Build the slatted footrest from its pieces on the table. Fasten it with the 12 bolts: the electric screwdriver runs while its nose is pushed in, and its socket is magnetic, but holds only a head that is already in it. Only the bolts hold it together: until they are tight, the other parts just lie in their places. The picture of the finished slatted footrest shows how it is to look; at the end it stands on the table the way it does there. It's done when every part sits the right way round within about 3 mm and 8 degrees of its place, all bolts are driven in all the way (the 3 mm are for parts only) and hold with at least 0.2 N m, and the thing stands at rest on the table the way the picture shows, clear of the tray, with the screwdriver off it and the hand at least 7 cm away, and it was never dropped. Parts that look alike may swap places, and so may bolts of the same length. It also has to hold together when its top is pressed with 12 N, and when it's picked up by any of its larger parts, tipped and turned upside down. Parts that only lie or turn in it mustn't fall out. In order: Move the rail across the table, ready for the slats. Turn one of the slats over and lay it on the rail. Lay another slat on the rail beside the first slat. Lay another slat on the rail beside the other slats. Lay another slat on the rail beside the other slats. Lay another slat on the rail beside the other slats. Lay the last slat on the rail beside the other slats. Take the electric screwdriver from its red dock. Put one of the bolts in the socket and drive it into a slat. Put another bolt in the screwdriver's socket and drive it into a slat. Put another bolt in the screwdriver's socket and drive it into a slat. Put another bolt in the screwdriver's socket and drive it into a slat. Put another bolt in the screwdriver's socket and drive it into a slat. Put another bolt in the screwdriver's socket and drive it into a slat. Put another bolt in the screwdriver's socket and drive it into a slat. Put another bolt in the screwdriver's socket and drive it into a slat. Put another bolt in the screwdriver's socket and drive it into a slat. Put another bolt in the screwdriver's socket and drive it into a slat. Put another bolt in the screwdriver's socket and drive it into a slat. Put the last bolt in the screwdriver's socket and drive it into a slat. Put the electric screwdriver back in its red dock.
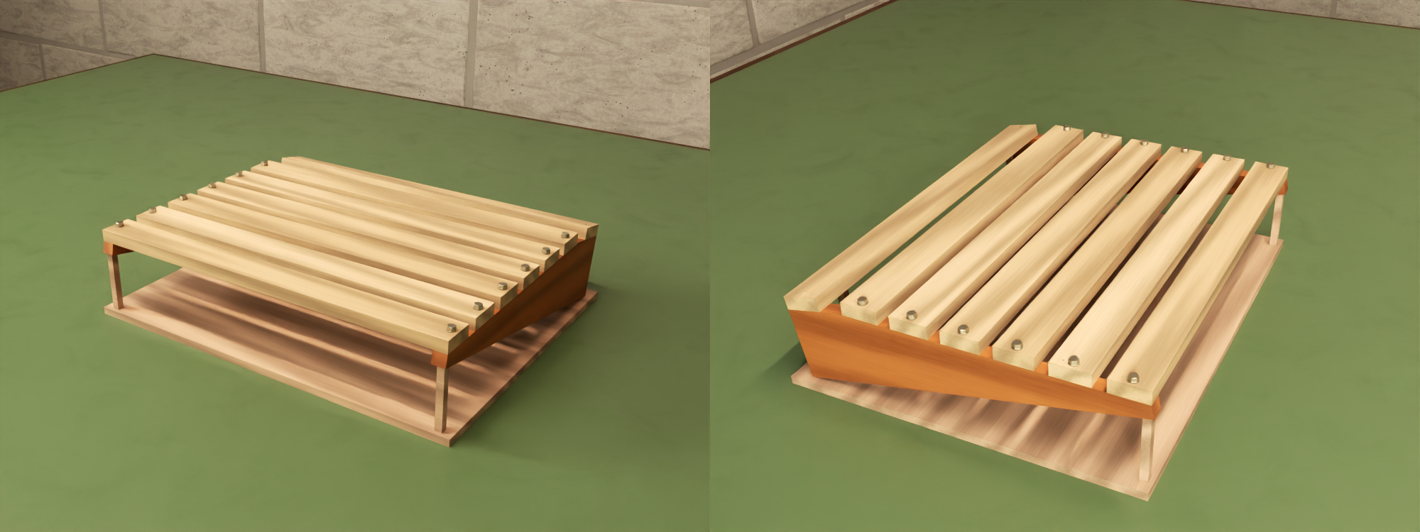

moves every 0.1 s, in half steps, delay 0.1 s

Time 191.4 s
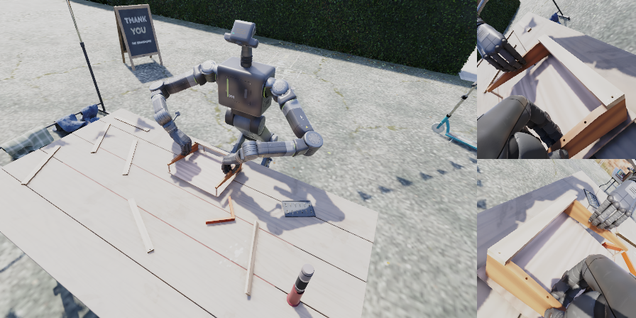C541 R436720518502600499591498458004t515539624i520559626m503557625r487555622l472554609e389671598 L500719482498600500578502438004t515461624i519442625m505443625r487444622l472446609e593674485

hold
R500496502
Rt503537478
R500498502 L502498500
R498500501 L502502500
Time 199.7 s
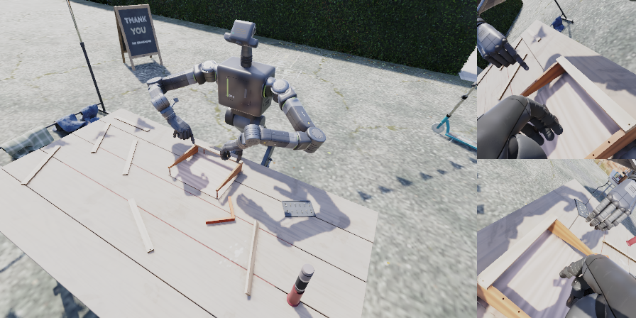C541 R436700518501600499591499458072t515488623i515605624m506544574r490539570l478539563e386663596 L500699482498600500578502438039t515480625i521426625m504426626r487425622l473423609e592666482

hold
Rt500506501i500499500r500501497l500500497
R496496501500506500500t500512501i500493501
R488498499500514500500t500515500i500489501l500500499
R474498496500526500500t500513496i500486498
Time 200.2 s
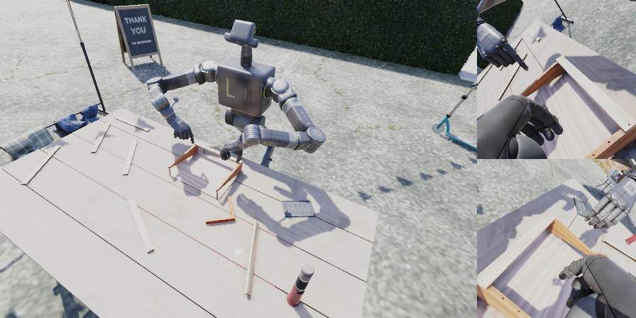C541 R436699518501600499590499456061t515496624i515601625m506544574r490540566l479539560e386663596 L500699482498600500578502438039t515480625i521426625m504426626r487425622l473423609e592666482

R462500495500538500500t500511490i500486491
R451500492500550500500t501512484i501486485e492484541
R442502492500558500500t501509486i501489485
R438500491498564501500t500505492i500496493
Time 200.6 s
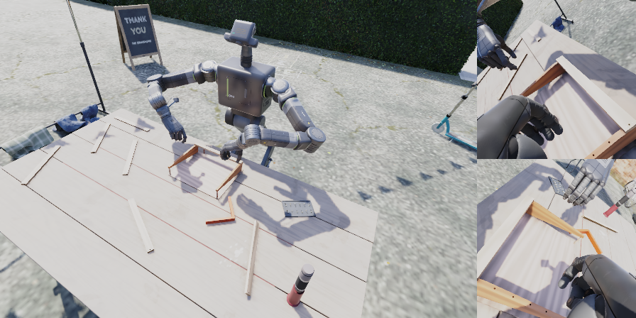C541 R425700515501600499570499429032t516514610i516579611m506544574r490540566l479539559e385661604 L500699482498600500578502438039t515480625i521426625m504426626r487425622l473423609e592666482

R436502492500566502500t499501499i499500500
R438500491500564502500t500508499i501493499m500500498r500500498l500500499
R437500488500566500500t501516496i502485494m500500497r500500497l501500497
R439500489498566500500t502523493i504478490m500500497r500500497
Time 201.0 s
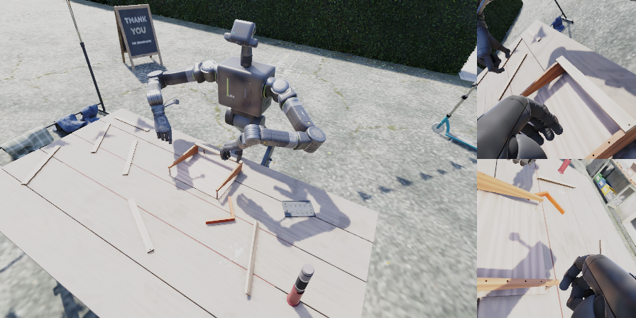C541 R412701513500600499532499405020t516523607i517571607m506544573r490540565l479539558e384659611 L500699482498600500578502438039t515480625i521426625m504426626r487425622l473423609e592666482

R439502489500566500500t500495500i499505500m500500502r500500502l500500501
R441502489500564502500m500500502r500500502l500500502
R441502489500564502500
R440502491500566502500m500500501r500500501l500500501
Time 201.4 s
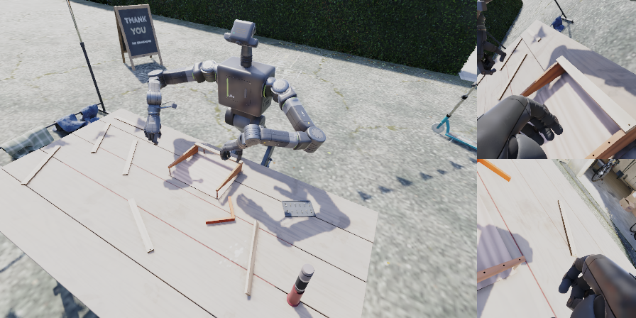C541 R401701511499600499493499400023t516521606i516574607m506544574r490540565l479539559e384659612 L500699482498600500578502438039t515480625i521426625m504426626r487425622l473423609e592666482

R438500491500566500500e500500484
R436500490500566500500
R436502490500566502500
R439504489500566502500
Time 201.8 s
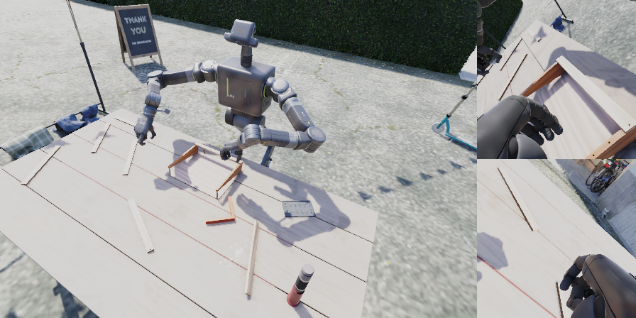C541 R386702509499600499444499417027t516518607i516576607m506544574r490540566l478539560e385660608 L500699482498600500578502438039t515480625i521426625m504426626r487425622l473423609e592666482

R439502489500564502500
R439502489500564500500
R439502489502566500500
R445500488502560500500
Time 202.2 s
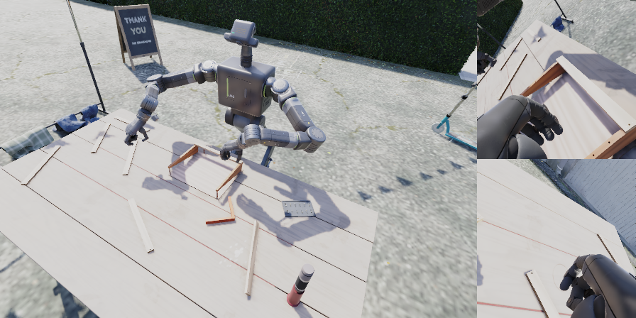C541 R373703507499600500414499449027t516518607i516576607m506544574r490540566l478539560e386662599 L499699482498600500578502438039t515480625i521426625m504426626r487425622l473423609e592666482

R451498490500552502500e508500451
R464498495500540502500
R476498498500528502500
R489500501502514500500
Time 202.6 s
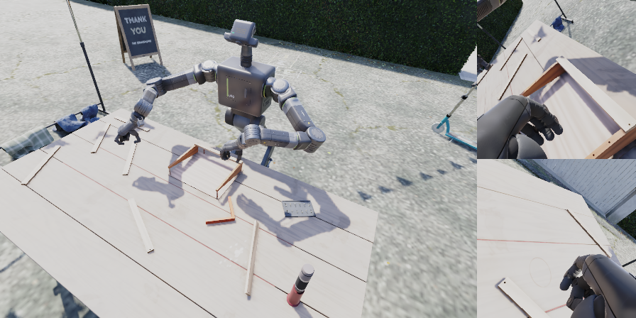C541 R365703506498600500403498477027t516518607i516576607m506544574r490540566l478539560e387662592 L500699482498600500578502438039t515480625i521426625m504426626r487425622l473423609e592666482

hold
hold
hold
R502496500
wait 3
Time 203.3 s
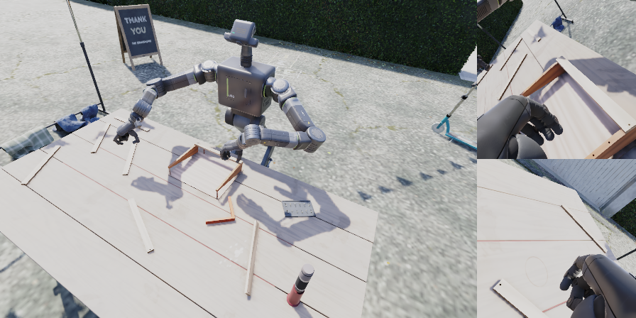C541 R365703506498600501402498479027t516518607i516576607m506544574r490540566l478539560e387662591 L500699482498600500578502438040t515481625i521426625m504426626r487425622l473423609e592666482

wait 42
Lt500501500i500499500
Lt500507501i499491501m500507497r500504498l500501500
Lt500518501i497480501m501525479r501522487l502513497
Lt500526500i495473499m501528463r502534467l505530484
Lt500525497i495478497m501521457r502528456l506537462
Li498488497m501508472r502513459l504524458
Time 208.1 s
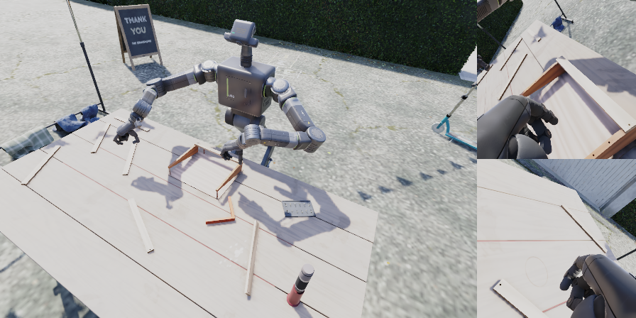C541 R365703506498600501402498479027t516518607i516576607m506544574r490540566l478539560e387662591 L500699482498600500578502438064t515506625i517398625m505455590r489458590l478454593e592666482

Li499496498m501502486r501502477
Lm500500494l500499486
Lr500499497
Lm500500498l500499497
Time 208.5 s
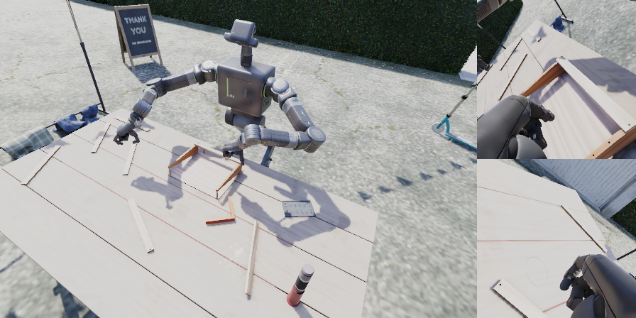C541 R365703506498600501402498479027t516518607i516576607m506544574r490540566l478539560e387662591 L500699482498600500578502438069t515512623i516398625m506456575r490460567l478461562e592666482

R499504506
R495512513500502500500 Ll501500499
R487528526500504500500
R481542536498506500500
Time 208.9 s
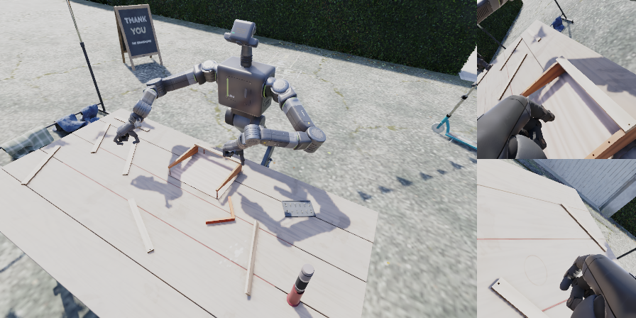C541 R364706508498600501402498480027t516518607i516576607m506544574r490540566l478539560e387663593 L500699482498600500578502438070t515512623i516399625m506457574r490459566l479461560e592666482

R474556545498508500500
R470566554500510500500
R469572556500508500500
R470570554500508502500
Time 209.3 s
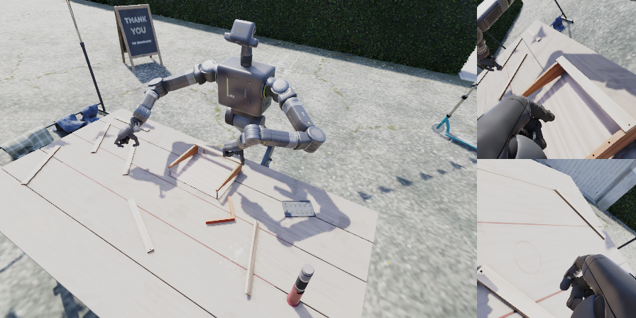C541 R358719518498600501401499486027t516518607i516576607m506544574r490540566l478539560e387667601 L500699482498600500578502438070t515512623i516399625m506457574r490459566l479461560e592666482

R474564545500506502500e500510531
R482560532500506500500
R489552518
R496546507
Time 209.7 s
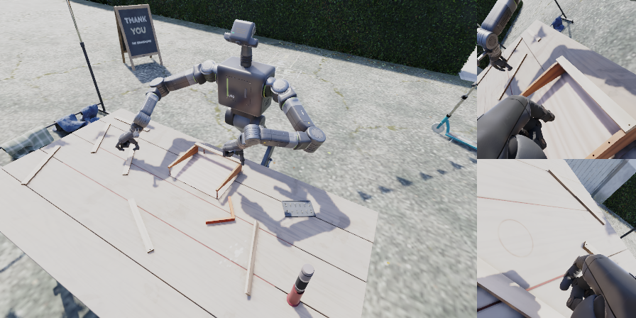C541 R354730525498600501401498489027t516518607i516576607m506544574r490540566l478539560e387669606 L499699482498600500578502438070t515512623i516399625m506457574r490459566l479461560e592666482

R502536500
R502530500
R502522500
R502516500
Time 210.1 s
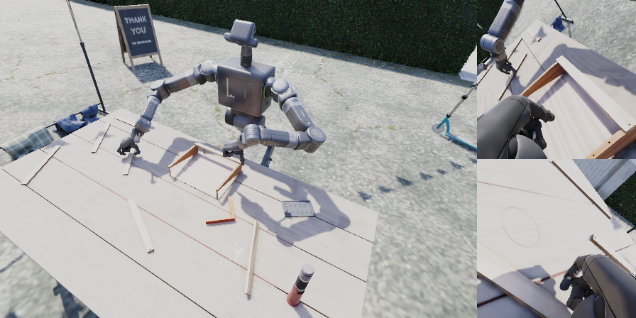C541 R353739525498600501401498489027t516518607i516576607m506544574r490540566l478539560e389673605 L499699482498600500578502438070t515512623i516399625m506457574r490459566l479461560e592666482

hold
R502500500
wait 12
R502498500
hold
hold
hold
